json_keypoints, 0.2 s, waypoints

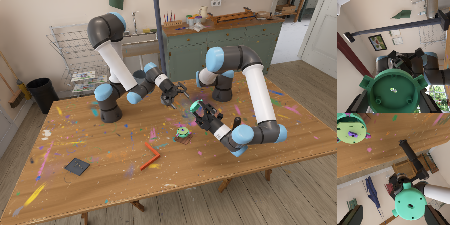R 359 17 241, 78 46 -43, -25 85 46, 85. L 446 82 245, -82 -46 34, -21 -31 -93, 70. Camera 1172 -193 853, -77 13 -63, 21 98 -6
{"right": {"points": [266.0, -38.3, 292.7, 372.6, -28.1, 217.0, 346.3, 61.7, 265.5]}, "left": {"points": [544.1, 137.2, 203.6, 436.4, 67.7, 203.2, 455.5, 95.5, 286.3]}}

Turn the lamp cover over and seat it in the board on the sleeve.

{"left": {"points": [525.1, 110.2, 169.7, 416.6, 46.5, 183.0, 444.1, 65.3, 255.8]}}
